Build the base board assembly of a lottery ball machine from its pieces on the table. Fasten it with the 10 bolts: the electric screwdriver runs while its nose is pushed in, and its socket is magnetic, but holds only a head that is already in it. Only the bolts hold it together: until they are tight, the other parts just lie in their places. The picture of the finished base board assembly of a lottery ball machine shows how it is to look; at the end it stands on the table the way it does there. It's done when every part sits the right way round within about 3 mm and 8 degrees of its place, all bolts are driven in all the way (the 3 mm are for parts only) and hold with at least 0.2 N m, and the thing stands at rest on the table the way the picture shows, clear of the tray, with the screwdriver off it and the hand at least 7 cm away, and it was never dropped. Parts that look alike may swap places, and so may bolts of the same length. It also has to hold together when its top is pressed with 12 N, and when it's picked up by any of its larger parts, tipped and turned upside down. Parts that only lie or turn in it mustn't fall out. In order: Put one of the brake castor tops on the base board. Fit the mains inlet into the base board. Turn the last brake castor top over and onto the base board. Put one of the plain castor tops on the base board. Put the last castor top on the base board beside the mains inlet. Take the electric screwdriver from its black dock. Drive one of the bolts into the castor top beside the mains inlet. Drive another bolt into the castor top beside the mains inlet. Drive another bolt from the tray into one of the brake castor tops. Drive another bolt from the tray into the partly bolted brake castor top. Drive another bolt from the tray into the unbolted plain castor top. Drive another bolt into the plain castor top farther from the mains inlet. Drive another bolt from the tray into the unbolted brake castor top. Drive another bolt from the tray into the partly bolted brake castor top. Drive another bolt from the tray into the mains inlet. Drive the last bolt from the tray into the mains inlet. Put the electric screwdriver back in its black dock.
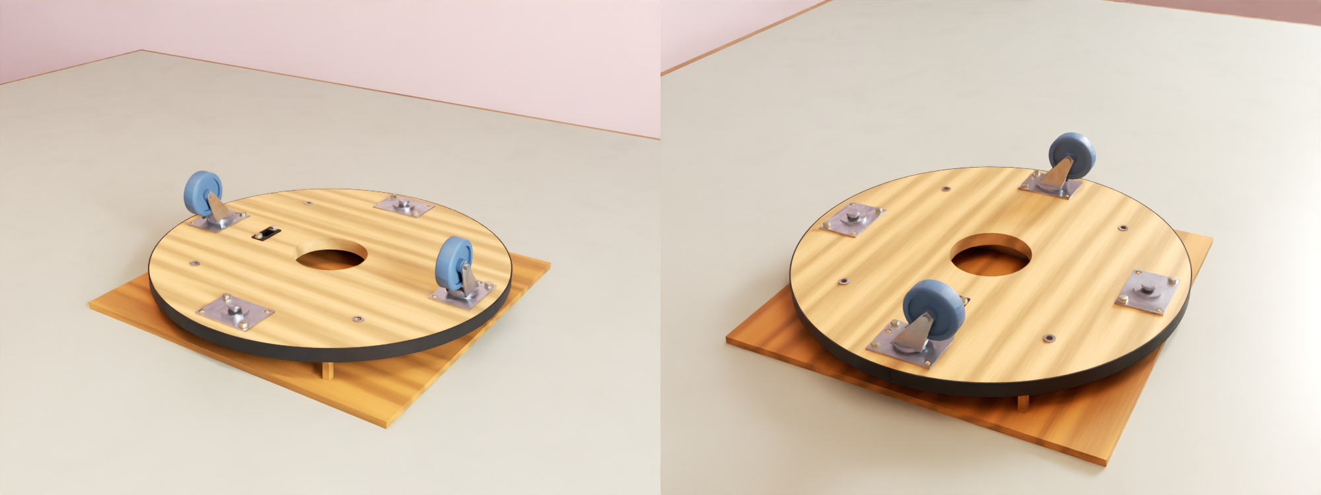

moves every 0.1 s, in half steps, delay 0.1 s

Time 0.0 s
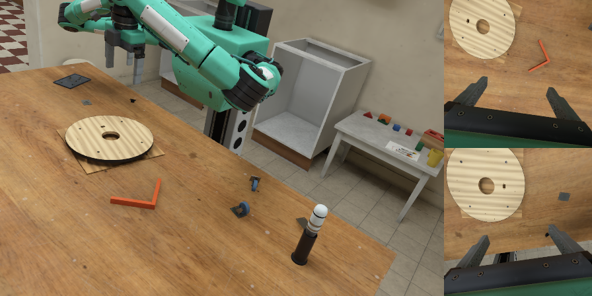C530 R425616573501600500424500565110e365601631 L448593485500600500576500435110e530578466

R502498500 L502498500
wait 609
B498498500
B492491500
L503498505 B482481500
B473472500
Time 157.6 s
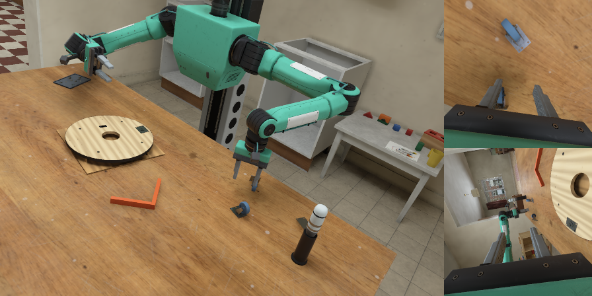C530 R421626560575516436488599511045e372648683 L553667485499600500403499525058e628601540

L596504455498458500500e519516525
L596506455498460498503
L597510457500462498500
L595506459500464500500
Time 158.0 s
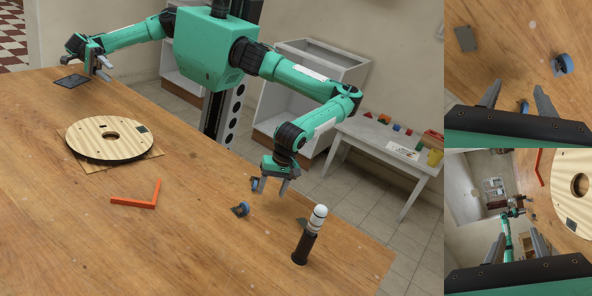C530 R421626560575516436488599511045e371648683 L577669473500600500401500489061e634605547

L592506460498468500500e505508507
L584508461498474498500
L569512466498480498500
L548514476498486500500
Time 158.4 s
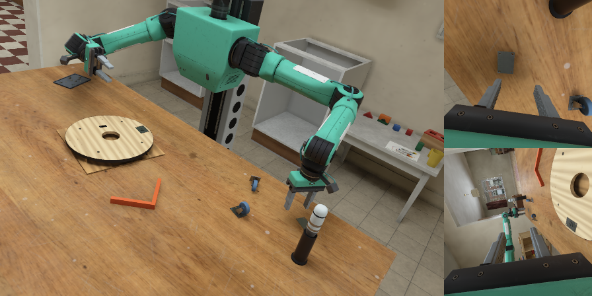C530 R421627560575516436488599511045e371648683 L594671465499600500405500468061e635606549

L525518489498492500500
L509516498
hold
hold
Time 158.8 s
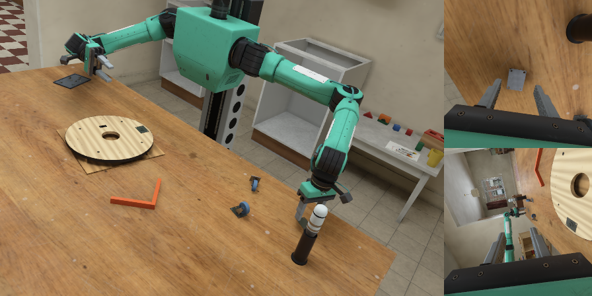C530 R421626560575516436488599511045e371648683 L601675461500600500408499462061e635605548

hold
hold
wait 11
L502498502500500500494
L502504502
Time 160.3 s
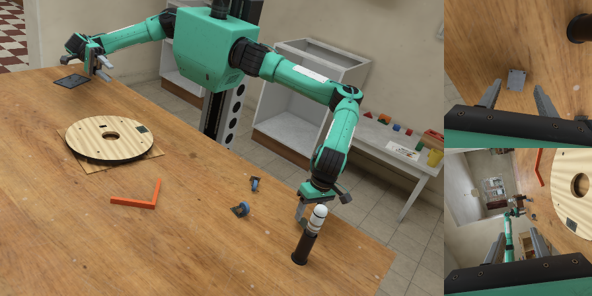C530 R421626560575516436488599511045e371648683 L601675461500600500408500462061e635606548

L503512505500500500493
L505520505
L505524505
L503522505
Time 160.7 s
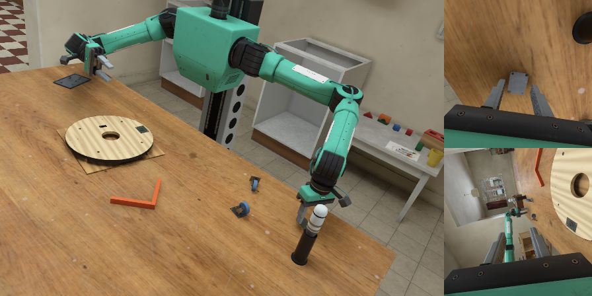C530 R421626560575516436488599511045e371648683 L602679462500600500408500462047e635605548

L502516502
L500508502
hold
hold
